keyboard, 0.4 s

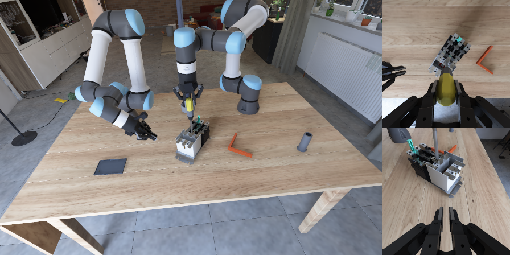R -230 610 666, 70 71 4, 8 -2 -100, 11. L -35 449 711, 0 100 1, 100 0 8, 30. Camera 760, -4 65 76, 100 6 0

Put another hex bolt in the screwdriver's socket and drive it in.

L> f5 x30
